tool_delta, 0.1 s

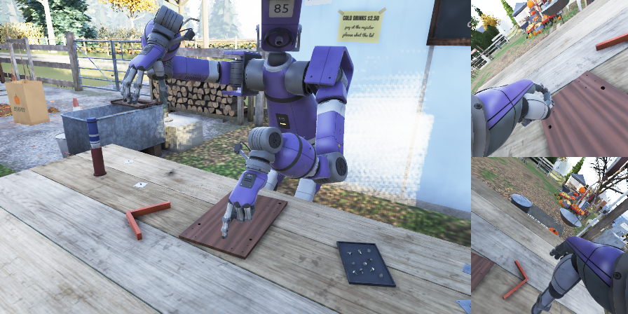R -237 156 897, 0 100 0, -57 0 -82, 96, tips 15 -12 123, 21 106 124, 4 106 125, -13 107 122. L 17 450 718, 3 100 4, 51 -5 86, 0, tips 33 -78 94, 28 -110 121, 5 -40 64, -10 -38 59. Base. Camera 498, 0 35 94, 100 0 0

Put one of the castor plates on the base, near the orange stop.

R500500500 L468528488482499512500t500500500i499500500m500500500r500500501 B500500500
